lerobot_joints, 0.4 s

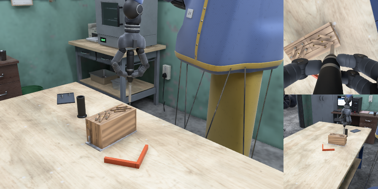R joints 111 10 -105 124 -69 6 30, 542 118 256, 8 5 -100, -99 11 -7, 16, tips 0 -24 159, 15 18 158, -15 11 160. Torso joints 712. Base. Camera 939 1100 593, -39 -85 -37, -91 41 0
{"j1.pos": 111.4, "j2.pos": 9.9, "j3.pos": -104.7, "j4.pos": 123.8, "j5.pos": -68.5, "j6.pos": 6.0, "j7.pos": 29.8, "grip.pos": 10, "thumb_x.pos": 0.0, "thumb_y.pos": -23.8, "thumb_z.pos": 159.0, "index_x.pos": 15.2, "index_y.pos": 17.9, "index_z.pos": 158.4, "middle_x.pos": -15.2, "middle_y.pos": 10.9, "middle_z.pos": 159.7, "t1.pos": 712.4, "forward.pos": 0.0, "left.pos": 0.0, "turn_left.pos": 0.0}

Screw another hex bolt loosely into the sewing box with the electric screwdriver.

{"j1.pos": 111.0, "j2.pos": 9.9, "j3.pos": -105.8, "j4.pos": 124.4, "j5.pos": -67.7, "j6.pos": 5.0, "j7.pos": 30.1, "grip.pos": 1, "thumb_x.pos": 0.0, "thumb_y.pos": -10.9, "thumb_z.pos": 152.2, "index_x.pos": 15.2, "index_y.pos": 2.9, "index_z.pos": 150.4, "middle_x.pos": -15.2, "middle_y.pos": 6.8, "middle_z.pos": 157.6, "t1.pos": 713.8, "forward.pos": 0.0, "left.pos": 0.0, "turn_left.pos": 0.0}
